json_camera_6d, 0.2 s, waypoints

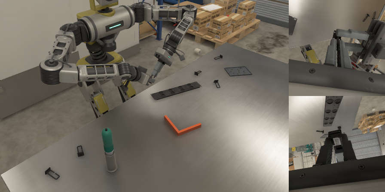R 31 -84 1186, 57 11 81, -70 -44 56, 21. L 52 -113 1190, -50 86 6, -52 -25 -82, 4. Base. Camera 1590, 0 -78 -62
{"right": {"position": [0.031, -0.084, 1.186], "rotation": [-0.423, 0.889, 0.174, -0.703, -0.444, 0.556], "gripper": 0.021}, "left": {"position": [0.052, -0.113, 1.190], "rotation": [0.692, 0.442, -0.571, -0.516, -0.250, -0.819], "gripper": 0.004}, "base": [0.000, 0.000, 0.000]}

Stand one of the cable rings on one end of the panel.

{"right": {"position": [0.031, -0.084, 1.186], "rotation": [-0.424, 0.889, 0.173, -0.703, -0.443, 0.557], "gripper": 0.000}, "left": {"position": [0.052, -0.113, 1.190], "rotation": [0.692, 0.441, -0.571, -0.516, -0.250, -0.819], "gripper": 0.000}, "base": [0.000, 0.000, 0.000]}
